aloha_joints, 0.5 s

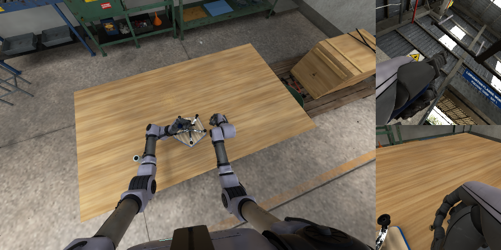R joints 4 -5 84 -4 -45 49, 542 -208 78, 25 48 -84, 80 -60 -10, 0, tips 15 40 108, 21 51 110, 5 44 66, -12 41 59, -27 39 54. L joints 20 -7 56 123 -100 -35, 409 -39 304, -61 -72 33, -70 30 -65, 0, tips 66 -94 79, 21 -40 73, 5 -39 72, -11 -36 70, -28 -44 73. Torso joints 563. Base. Camera 215 -7 890, 36 -4 -93, -12 -99 0
[0.346, -0.114, 0.971, 2.151, -1.749, -0.612, 0.00, 0.066, -0.094, 0.079, 0.021, -0.040, 0.073, 0.005, -0.039, 0.072, -0.011, -0.036, 0.070, -0.028, -0.044, 0.073, 0.067, -0.093, 1.471, -0.071, -0.788, 0.860, 0.00, 0.015, 0.040, 0.108, 0.021, 0.051, 0.110, 0.005, 0.044, 0.066, -0.012, 0.041, 0.059, -0.027, 0.039, 0.054, 0.563, 0.000, 0.000, 0.000]

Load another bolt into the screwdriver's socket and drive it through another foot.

[0.347, -0.114, 0.973, 2.149, -1.750, -0.613, 0.00, 0.064, -0.095, 0.079, 0.021, -0.042, 0.070, 0.005, -0.041, 0.067, -0.011, -0.038, 0.066, -0.028, -0.044, 0.071, -0.014, -0.034, 1.564, 0.507, -0.666, 0.536, 0.00, 0.017, 0.043, 0.107, 0.021, 0.048, 0.107, 0.005, 0.044, 0.067, -0.012, 0.042, 0.059, -0.027, 0.038, 0.053, 0.563, 0.000, 0.000, 0.000]
